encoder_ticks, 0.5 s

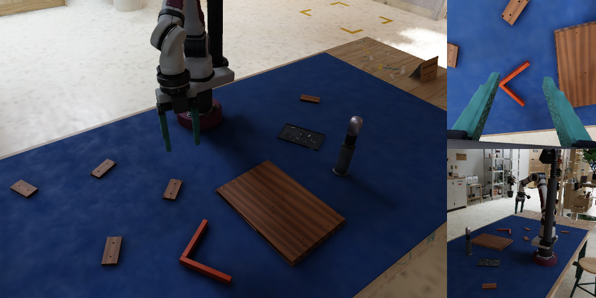R joints 36 23 88 -17 74 -45, 364 -250 240, 11 -2 -99, 23 97 1, 58. Camera 923 -510 741, -63 42 -65, 55 83 1
2460,2312,3049,1853,2895,1537,58

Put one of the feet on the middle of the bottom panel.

2557,2468,2952,1909,2779,1543,58
